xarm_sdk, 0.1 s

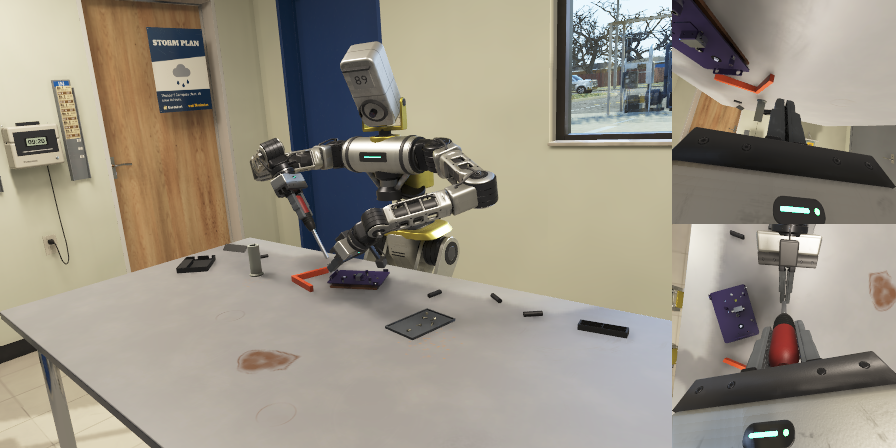R 474 47 249, -5 50 -87, 93 34 14, 30. L 467 136 105, 7 -74 -67, 100 10 0, 2. Base. Camera 1415 1137 549, -68 -70 -23, -70 71 -9
right.set_servo_cartesian([473.8, 47.2, 249.2, 170.7, -28.7, 114.5])
right.set_gripper_position(235)
left.set_servo_cartesian([467.1, 136.5, 105.2, -179.6, 48.1, 95.8])
left.set_gripper_position(14)
base.move(0.0, 0.0, 0.0)

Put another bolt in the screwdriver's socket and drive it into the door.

right.set_servo_cartesian([474.1, 46.7, 248.6, 170.6, -28.8, 114.5])
right.set_gripper_position(157)
left.set_servo_cartesian([467.1, 136.5, 105.3, -179.6, 48.2, 95.8])
left.set_gripper_position(2)
base.move(-0.1, 0.0, 0.0)
